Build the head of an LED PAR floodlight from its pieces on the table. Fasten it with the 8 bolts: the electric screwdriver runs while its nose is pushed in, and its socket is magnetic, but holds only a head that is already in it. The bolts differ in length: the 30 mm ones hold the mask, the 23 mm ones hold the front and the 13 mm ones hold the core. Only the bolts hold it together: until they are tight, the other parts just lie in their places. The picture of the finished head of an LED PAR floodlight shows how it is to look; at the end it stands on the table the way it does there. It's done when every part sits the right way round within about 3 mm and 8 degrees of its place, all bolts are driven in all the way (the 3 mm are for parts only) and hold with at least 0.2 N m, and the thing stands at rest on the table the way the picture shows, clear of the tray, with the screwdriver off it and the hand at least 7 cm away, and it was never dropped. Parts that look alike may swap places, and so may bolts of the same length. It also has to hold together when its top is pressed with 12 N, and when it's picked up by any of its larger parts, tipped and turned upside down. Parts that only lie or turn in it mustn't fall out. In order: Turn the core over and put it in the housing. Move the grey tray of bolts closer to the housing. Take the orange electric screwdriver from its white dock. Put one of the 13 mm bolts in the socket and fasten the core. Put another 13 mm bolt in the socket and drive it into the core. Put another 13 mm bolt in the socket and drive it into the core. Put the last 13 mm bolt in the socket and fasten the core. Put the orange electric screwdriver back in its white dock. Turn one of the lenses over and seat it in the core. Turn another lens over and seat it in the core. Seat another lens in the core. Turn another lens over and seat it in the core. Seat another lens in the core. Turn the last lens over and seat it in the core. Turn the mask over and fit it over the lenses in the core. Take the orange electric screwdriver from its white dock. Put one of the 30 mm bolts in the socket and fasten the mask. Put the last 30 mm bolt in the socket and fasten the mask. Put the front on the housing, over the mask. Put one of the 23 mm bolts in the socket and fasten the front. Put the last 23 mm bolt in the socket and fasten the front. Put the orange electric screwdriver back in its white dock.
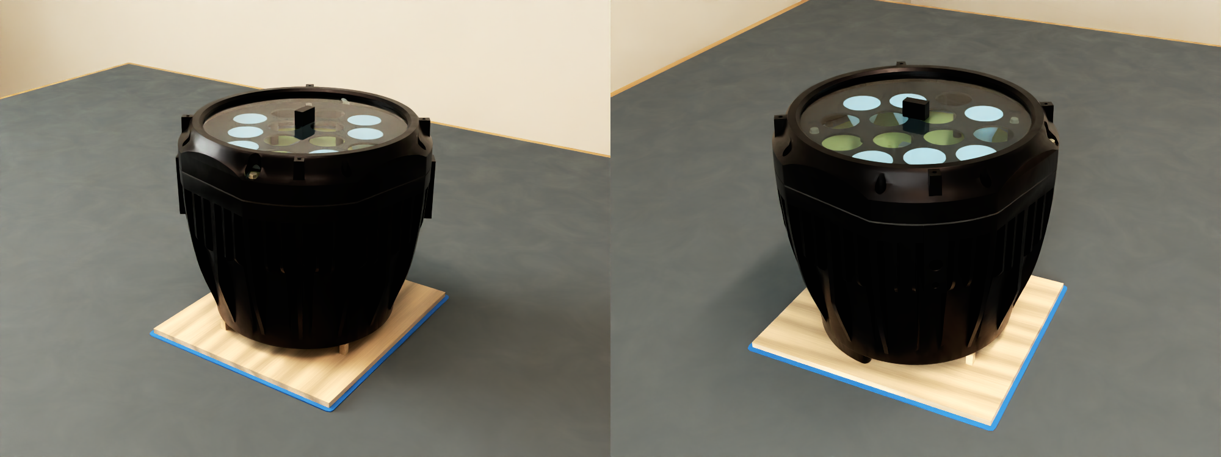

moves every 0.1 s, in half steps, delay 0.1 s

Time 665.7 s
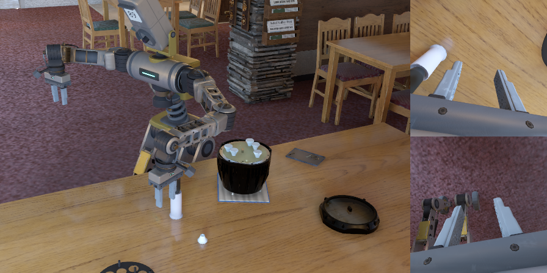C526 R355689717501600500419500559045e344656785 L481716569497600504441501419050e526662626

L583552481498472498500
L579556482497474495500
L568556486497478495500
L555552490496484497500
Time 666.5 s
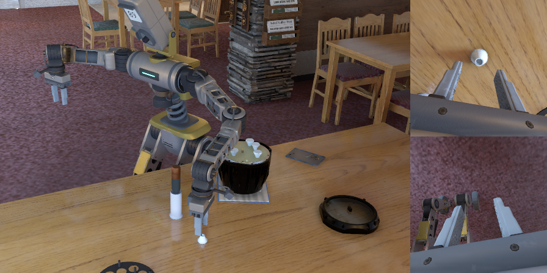C526 R355689717501600500420500559045e344656785 L506735564500600500466500406050e532667629

L500504500
hold
hold
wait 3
L500500500500498500500
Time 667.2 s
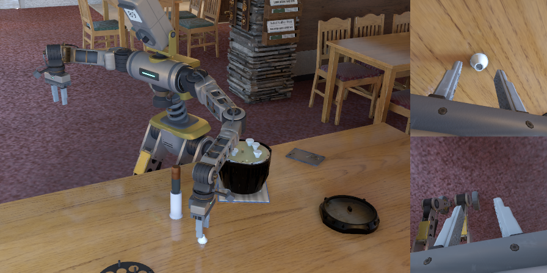C526 R355689717501600500420500559045e344656785 L506737564500600500466500406050e533667630

hold
hold
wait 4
L500506500
L500514500500500500494
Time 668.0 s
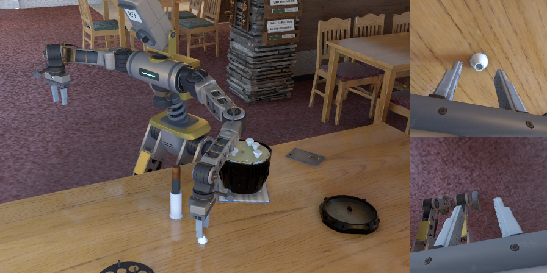C526 R355689717501600500419500559045e344656785 L506737564500600500467500406050e533667630

L500524500e491502496
L500530498
L500532498
L500530498
